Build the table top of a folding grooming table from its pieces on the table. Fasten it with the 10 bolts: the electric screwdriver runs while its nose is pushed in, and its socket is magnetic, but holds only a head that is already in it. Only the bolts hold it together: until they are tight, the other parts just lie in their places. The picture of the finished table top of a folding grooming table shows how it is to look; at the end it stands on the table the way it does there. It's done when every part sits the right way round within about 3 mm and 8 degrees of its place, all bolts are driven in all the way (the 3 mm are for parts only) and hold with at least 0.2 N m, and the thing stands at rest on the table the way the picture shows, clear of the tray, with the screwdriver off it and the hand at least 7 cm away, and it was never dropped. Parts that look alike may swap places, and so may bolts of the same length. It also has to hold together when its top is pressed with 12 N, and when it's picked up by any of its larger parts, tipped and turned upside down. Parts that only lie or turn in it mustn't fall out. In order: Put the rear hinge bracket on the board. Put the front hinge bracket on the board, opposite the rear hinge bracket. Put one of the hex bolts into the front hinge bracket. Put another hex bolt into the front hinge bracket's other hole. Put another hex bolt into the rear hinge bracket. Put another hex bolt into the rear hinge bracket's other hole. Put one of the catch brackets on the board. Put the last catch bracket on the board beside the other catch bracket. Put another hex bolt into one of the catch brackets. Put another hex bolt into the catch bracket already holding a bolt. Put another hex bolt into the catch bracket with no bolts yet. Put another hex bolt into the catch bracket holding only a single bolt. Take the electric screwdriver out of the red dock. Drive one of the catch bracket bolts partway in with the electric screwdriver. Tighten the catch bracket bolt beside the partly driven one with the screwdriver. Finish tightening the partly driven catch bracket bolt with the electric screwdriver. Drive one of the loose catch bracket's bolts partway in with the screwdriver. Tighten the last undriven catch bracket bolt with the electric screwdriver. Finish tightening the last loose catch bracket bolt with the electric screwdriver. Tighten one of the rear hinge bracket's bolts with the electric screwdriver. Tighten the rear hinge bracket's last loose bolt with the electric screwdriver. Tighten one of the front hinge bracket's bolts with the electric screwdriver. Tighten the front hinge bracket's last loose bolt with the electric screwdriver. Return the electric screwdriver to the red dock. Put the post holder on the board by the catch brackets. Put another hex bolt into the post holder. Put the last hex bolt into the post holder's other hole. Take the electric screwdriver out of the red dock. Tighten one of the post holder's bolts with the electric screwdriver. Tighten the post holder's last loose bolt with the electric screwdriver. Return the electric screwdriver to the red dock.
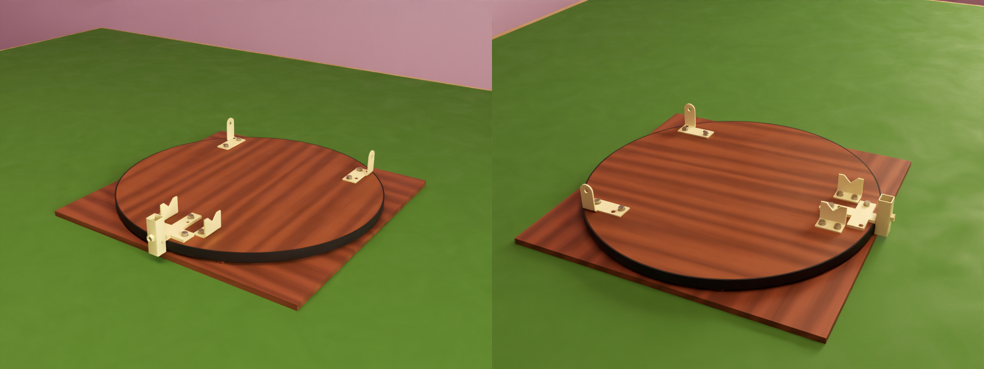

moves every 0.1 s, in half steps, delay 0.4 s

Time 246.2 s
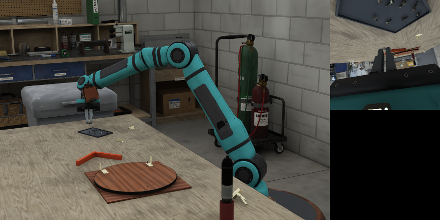C514 R407648803512565425599499515006

R563496400529500506500
R564496403529500506500
R566498403530500504500
R566500403532500504500
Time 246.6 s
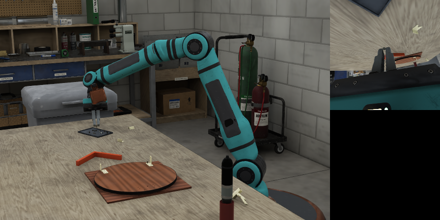C514 R417647786511576435599499515006

R567502401532500504500
R569500402531502506500
R571498402529502506500
R569496402530502504500
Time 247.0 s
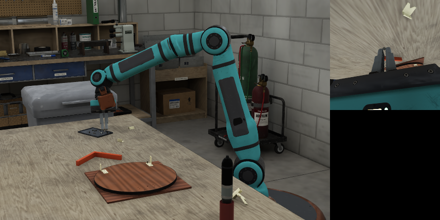C514 R430647766507588453599499514006

R565496401530500504500
R563498400530500504500
R563496400529500506500
R563496398527502506500
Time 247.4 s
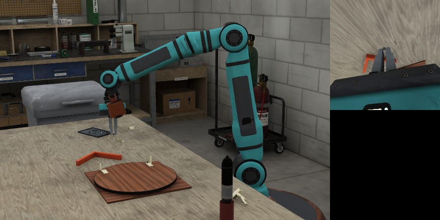C514 R443647747504596472599500513006

R561494400527502506500
R561498400528500504500
R563500400528500504500
R565500401526500503500
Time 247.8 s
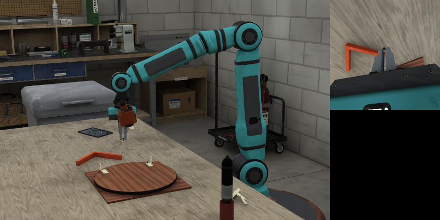C514 R453647731502599489599500513006

R567500401524502503500
R564502407522502502500
R559508412522500502500
R547522428518500502500
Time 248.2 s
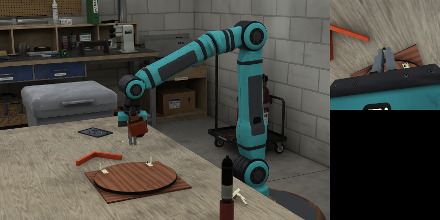C514 R464647711498600508599501512006

R535534446516500501500
R520542469
R511540484504500501500
R505526497
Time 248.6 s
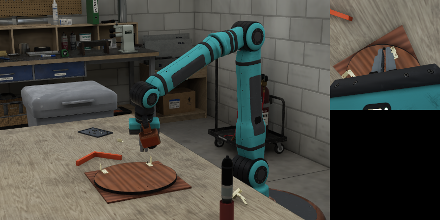C514 R477648691495596526599502511006

R502510500500500500500
hold
hold
hold
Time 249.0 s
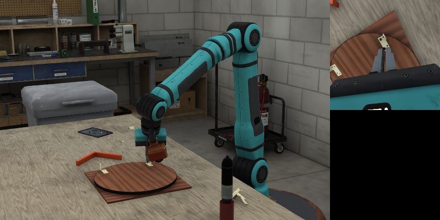C514 R482655683494594533599502511006

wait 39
R502500500498500502500
R502502498495498507500
R502504498492498511500
R502502500492498509500
R502502502
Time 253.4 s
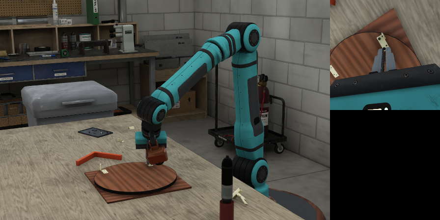C514 R482657683494594533599502511006

R502500500
R502500500
R502500500
R500502502
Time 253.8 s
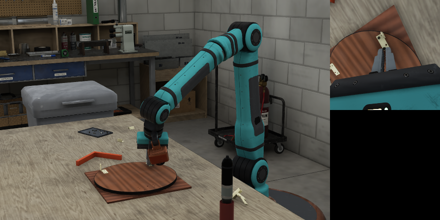C514 R482657682490595530599506512006

hold
hold
hold
hold
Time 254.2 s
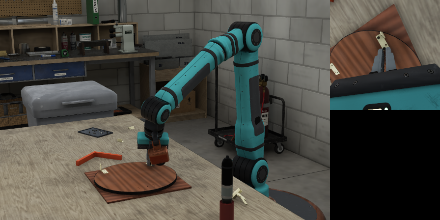C514 R482658682489595529599507512006

hold
hold
hold
hold
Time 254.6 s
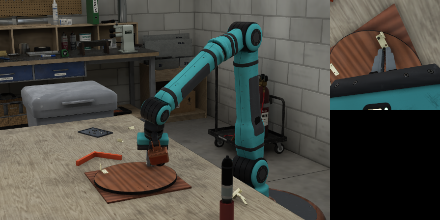C514 R482658682489595529599507512006

hold
hold
hold
hold
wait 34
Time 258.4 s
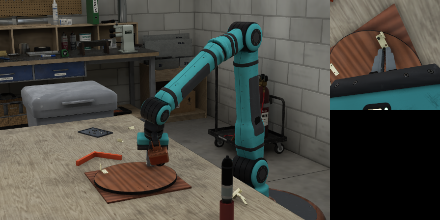C514 R482658682489595529599507512006

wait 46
R502498502500500500504
hold
R502492502
R502474502
R498454510498500500500
R485444532492500498500
R472448558488498498500
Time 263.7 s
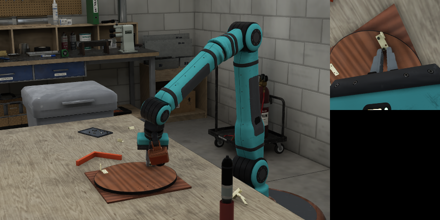C514 R482658682489595529599507512010

R457464581485498495500
R447480593483498494500
R441492600481498494500
R441496602480498496500
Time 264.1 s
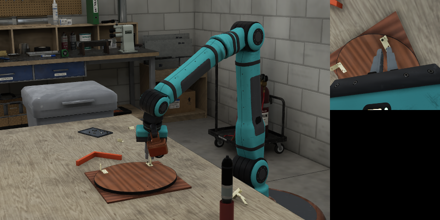C514 R480651686490596526599507512010

R443496601480498496500
R443498599480498496500
R441498598480498496500
R439498600480498496500
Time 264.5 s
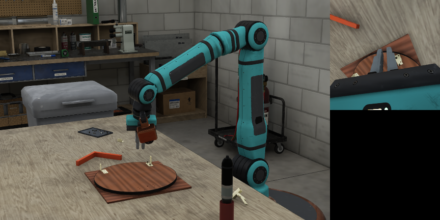C514 R470647703493599515599505513010

R439496600478496496500
R439494598478496496500
R441496598479498494500
R441498598479498494500
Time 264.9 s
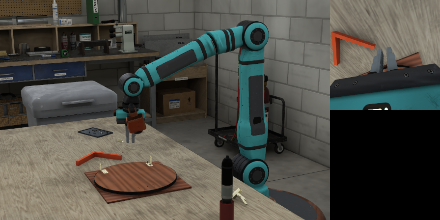C514 R461647719496600503599504514010

R443498599478498496500
R443498599478498496500
R443498599478498496500
R441500598478496496500
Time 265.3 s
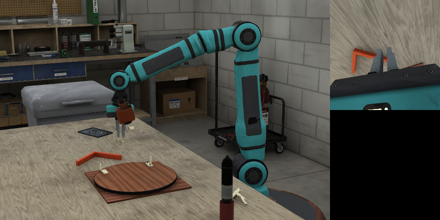C514 R448646740500599487599502516010

R441500598478496496500
R439500598478498496500
R438498596478498496500
R436498595480498496500
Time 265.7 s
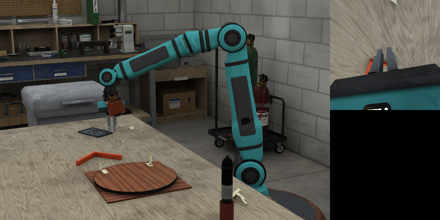C514 R437647759504596473599501517010

R440498594480498496500
R442500594480498496500
R446500595480498496500
R444500597480498496500
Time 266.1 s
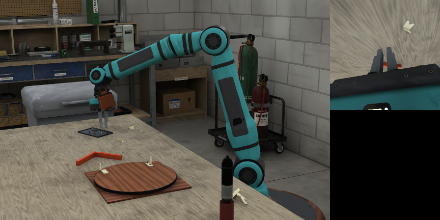C514 R427647775507592461598500519010

R444504595482498496500
R448514587482498496500
R458526569486498497500
R472536549488498498500
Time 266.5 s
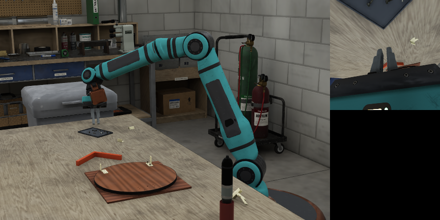C514 R416647794510585449598500520010

R486540528492498498500
R495536513494500499500
R500522502
R502508500
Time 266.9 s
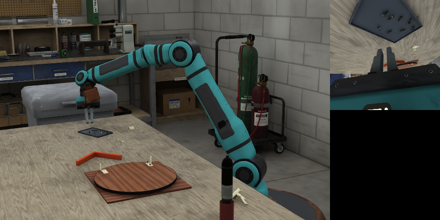C514 R405651811514578439598500522010

hold
hold
hold
hold
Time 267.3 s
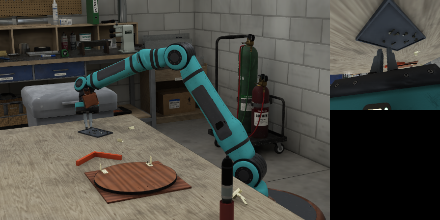C514 R403657814514576436598500522010

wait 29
R502500500490500498500
R504506501476500495500
R504510503469500494500
R505510503467500491500
R504510501469500492500
R502510498475500495500
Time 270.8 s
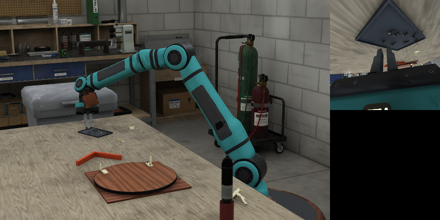C514 R404657814515575435598500522010

R502508498484500497500
R502500498492500498500
hold
R502498500500500500496
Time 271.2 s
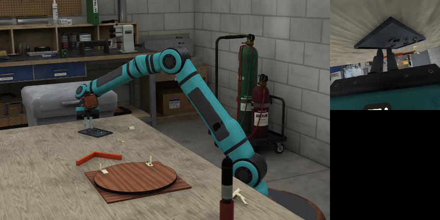C514 R404660815518558420598499522010

hold
R502498500500500500497
hold
hold
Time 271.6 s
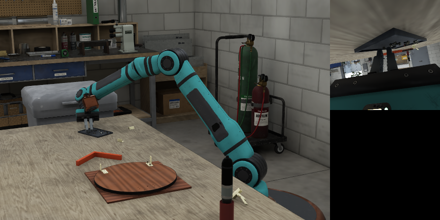C514 R404661814519553417598499522010

R502498498
hold
hold
hold
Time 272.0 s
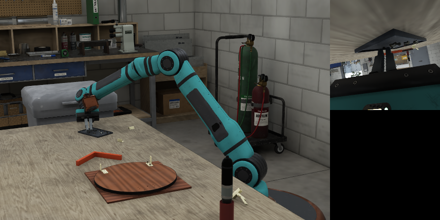C514 R404661815519553417598499522006

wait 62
R503486495502500502500
R504466489501498504500
R509440475504496511500
R512420460506492520500
R519418436511488529500
R527432416512484533500
R532454400513482535500
R535470395513482535500
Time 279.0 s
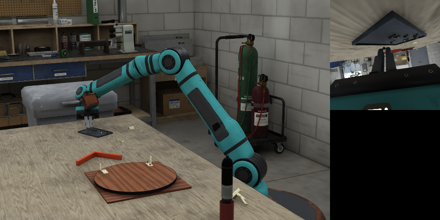C514 R404658813519554418597501523006

R534482391515482536500
R533490388515480536500
R531494388515478536500
R530496392516478534500
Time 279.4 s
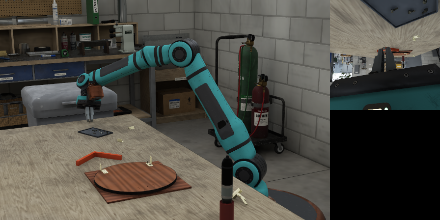C514 R408644798514563424593519533006

R530494394518476534500
R529494396518476532500
R531496396518476532500
R533500398518476530500
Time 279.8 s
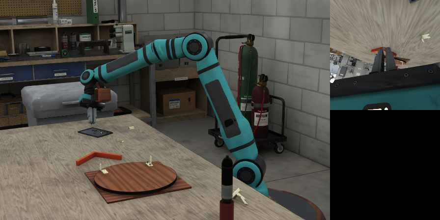C514 R414642778508573432581535547006

R535498399520474531500
R530494400520474531500
R530494400521474529500
R530496400521474527500
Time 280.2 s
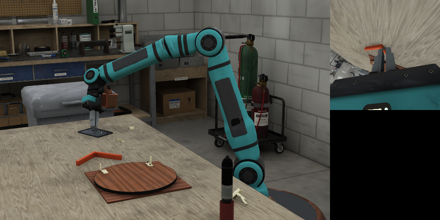C514 R419642758501581442564544563006

R530498400521472527500
R531498398522472525500
R531496398522470525500
R531496396524470523500
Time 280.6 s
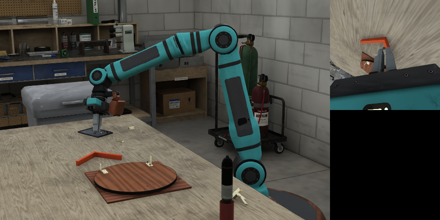C514 R424642741495587452546545577006

R532498394524470523500
R530498390524472521500
R531500388525472519500
R533500384525470519500
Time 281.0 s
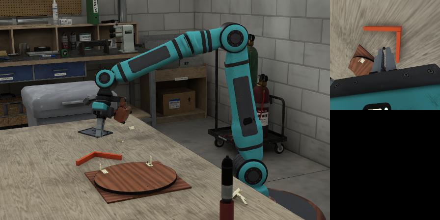C514 R429642722488592463524539589006

R533510386523470517500
R532522394522472515500
R526538411520478512500
R519552436518480512500
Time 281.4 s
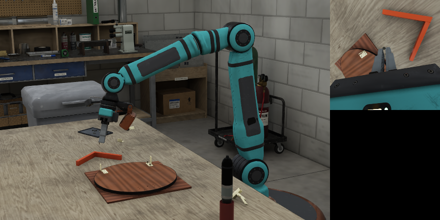C514 R435642699479595477498523597006

R514554462513486509500
R508550481507490504500
R505534493
R500518498502498500500
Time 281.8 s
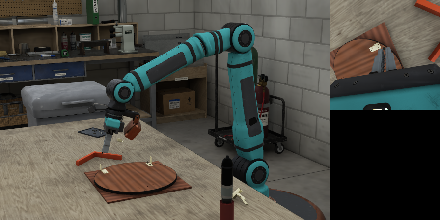C514 R440646679473595487479507598006

R502502500
hold
hold
hold
